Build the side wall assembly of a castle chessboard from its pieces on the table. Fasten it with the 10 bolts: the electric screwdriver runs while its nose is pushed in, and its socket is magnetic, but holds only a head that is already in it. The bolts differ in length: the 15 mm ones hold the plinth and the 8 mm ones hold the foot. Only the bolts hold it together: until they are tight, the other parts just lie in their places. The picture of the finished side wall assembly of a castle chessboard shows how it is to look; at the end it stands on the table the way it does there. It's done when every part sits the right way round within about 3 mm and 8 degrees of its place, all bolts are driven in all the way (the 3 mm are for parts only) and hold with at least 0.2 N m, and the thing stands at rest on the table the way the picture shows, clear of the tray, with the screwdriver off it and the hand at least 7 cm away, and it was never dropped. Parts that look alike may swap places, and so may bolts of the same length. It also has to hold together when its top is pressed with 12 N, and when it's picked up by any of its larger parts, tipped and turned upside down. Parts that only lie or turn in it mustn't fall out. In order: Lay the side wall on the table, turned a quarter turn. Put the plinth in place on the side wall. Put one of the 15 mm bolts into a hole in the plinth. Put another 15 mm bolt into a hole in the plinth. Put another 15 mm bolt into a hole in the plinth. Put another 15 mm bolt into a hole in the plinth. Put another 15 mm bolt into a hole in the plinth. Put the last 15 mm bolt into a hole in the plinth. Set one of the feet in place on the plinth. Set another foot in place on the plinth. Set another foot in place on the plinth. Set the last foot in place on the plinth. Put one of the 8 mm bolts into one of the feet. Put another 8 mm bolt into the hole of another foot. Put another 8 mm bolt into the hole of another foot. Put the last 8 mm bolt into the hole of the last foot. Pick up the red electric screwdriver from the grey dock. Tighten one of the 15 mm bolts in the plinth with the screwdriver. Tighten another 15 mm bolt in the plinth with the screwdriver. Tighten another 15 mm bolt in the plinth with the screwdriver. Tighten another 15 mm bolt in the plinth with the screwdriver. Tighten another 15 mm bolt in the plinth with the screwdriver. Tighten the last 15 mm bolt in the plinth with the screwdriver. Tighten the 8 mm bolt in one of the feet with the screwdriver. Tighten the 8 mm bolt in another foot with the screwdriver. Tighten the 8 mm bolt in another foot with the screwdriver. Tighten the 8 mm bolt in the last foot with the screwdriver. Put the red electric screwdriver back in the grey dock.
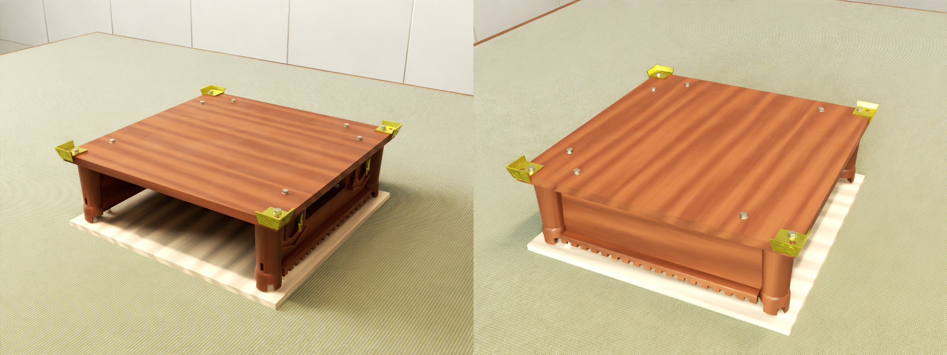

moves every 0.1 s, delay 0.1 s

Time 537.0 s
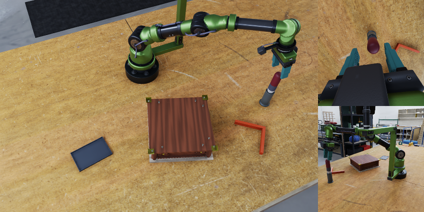C554 R624717454519598501525496403055e539675475

R502524498501500502500
R503524499501500503500
R503522499
R503519499500500501500
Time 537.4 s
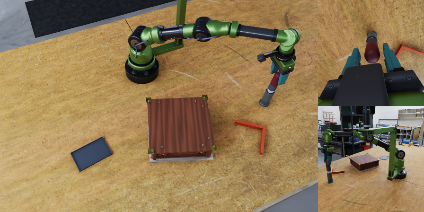C554 R625727453515599503525499403054e542680474

R502513499501500501500
R501508500
R501506500500500501500
R501505500
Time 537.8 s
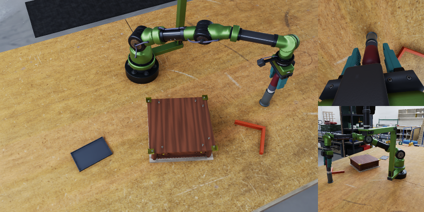C554 R626733453514599503525500403054e543683473

hold
R500501500
R500501500500500500460
R500500500500500500460
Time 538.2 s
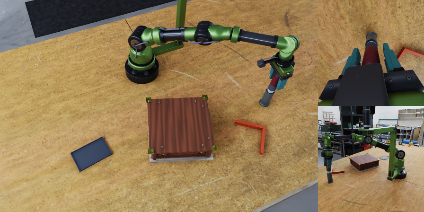C554 R626734453513599503525500403054e544684473

R500500500500500500460
R500500500500500500460
R500500500500500500490
R500500500500500500490
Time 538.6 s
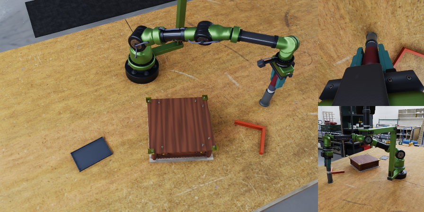C554 R626734453513599503525500403034e544684473

R500500500500500500490
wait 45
R500499500
R499497501
R499493501500500499500
R499489501500500499500
R498487500
R498486500499500499500
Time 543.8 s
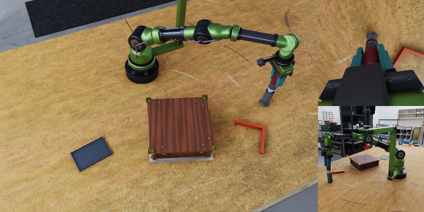C554 R626732454514599503525500403034e543682473

R498483500499500498500
R497480500
R496475500500500498500
R496473500499500497500
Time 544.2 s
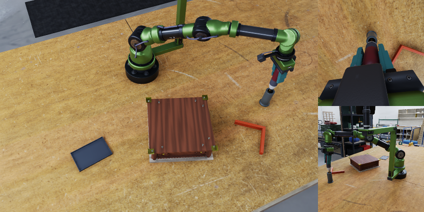C554 R624725454516599502525498403034e541679474

R495472501499500497500
R495471501499500497500
R490472499499501497500
R482474496499503498500
